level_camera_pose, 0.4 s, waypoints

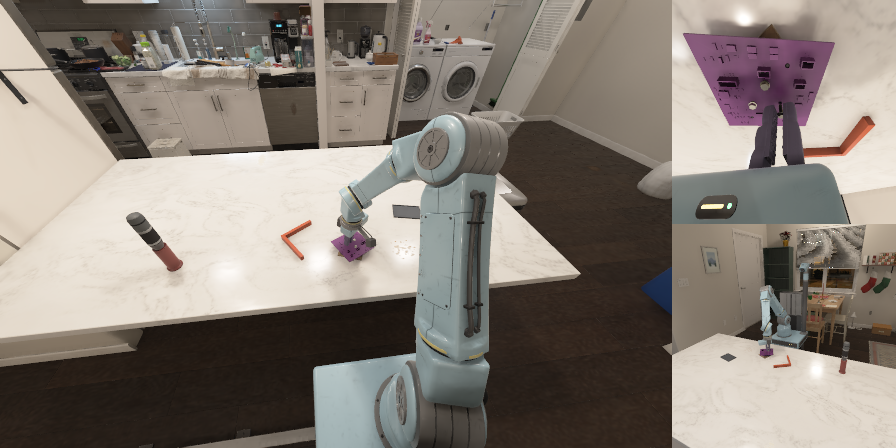R 40 587 513, -7 100 3, -62 -2 -78, 8. Base. Camera 1398, 0 70 71, 100 0 0
R510647378493600503438498422008 B500500500

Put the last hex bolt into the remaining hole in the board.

R510648378492600501437496422000
